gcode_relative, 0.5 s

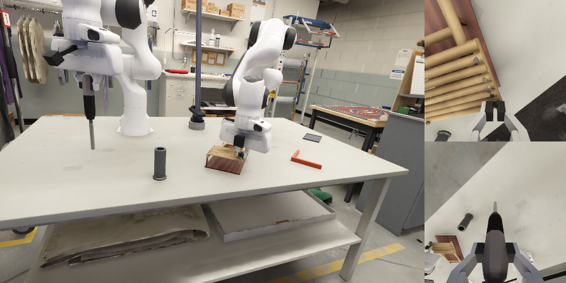R 577 -508 308, 0 0 -100, -61 -79 0, 27. L 586 -3 79, 0 1 -100, 82 57 0, 5. Camera 1292 -425 406, -87 36 -33, 35 93 10

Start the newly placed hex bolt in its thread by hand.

T1 G91 G1 X0.0 Y0.0 Z0.0 A0.0 B0.0 C0.0 S0.0
T2 G91 G1 X0.1 Y0.3 Z-0.1 A-0.1 B0.1 C-61.3 S6.4
